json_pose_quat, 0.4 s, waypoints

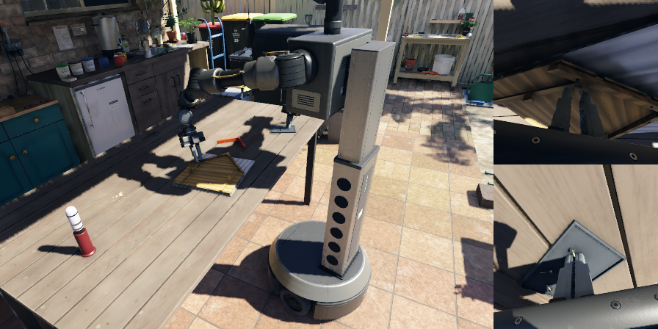R 416 -309 18, 1 31 -95, -100 4 0, 2. L 528 322 51, -39 10 -91, -26 -96 1, 13. Base. Camera -474 1141 767, 56 -65 -51, -78 -63 -4
{"right": {"position": [0.416, -0.309, 0.018], "rotation": [0.112, -0.685, 0.712, 0.108], "gripper": 0.002}, "left": {"position": [0.528, 0.322, 0.051], "rotation": [0.025, -0.969, 0.131, 0.207], "gripper": 0.013}, "base": [0.000, 0.000, 0.000]}

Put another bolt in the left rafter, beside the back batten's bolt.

{"right": {"gripper": 0.000}, "left": {"position": [0.528, 0.323, 0.043], "rotation": [0.026, -0.969, 0.131, 0.207]}}
